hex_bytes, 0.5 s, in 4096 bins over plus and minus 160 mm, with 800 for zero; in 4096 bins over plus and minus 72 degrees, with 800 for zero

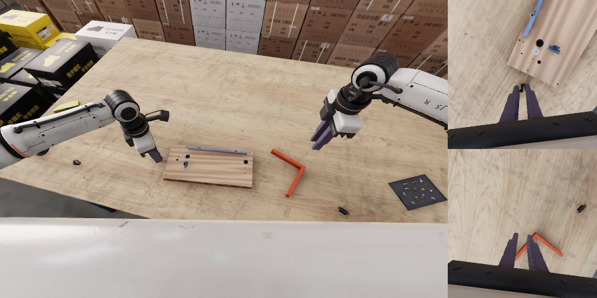R 305 485 319, 0 100 0, -10 0 -99, 22. L -247 571 312, 0 100 0, 47 0 -88, 15. Base. Camera 592, 0 86 52, 100 0 0

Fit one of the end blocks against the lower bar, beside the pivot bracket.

800800800800800800D478026097EC7FD8029A9E58800800800
